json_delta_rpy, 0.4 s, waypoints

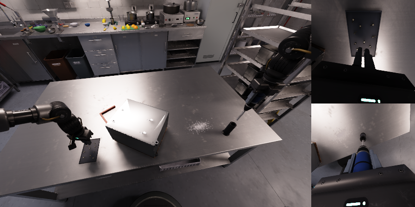R 543 -491 1078, 0 0 -100, 0 -100 0, 37. L 450 409 815, 0 0 -100, 7 100 0, 9. Base. Camera 131 -1 1503, 68 0 -73, -1 -100 0

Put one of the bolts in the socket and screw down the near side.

{"right": {"position": {"x": -0.5, "y": 0.3, "z": 1.4}, "rotation": {"roll": -0.1, "pitch": -0.1, "yaw": 0.0}, "grip": 0.00}, "left": {"position": {"x": -2.6, "y": 0.6, "z": -40.9}, "rotation": {"roll": 0.0, "pitch": -0.3, "yaw": 3.9}}}
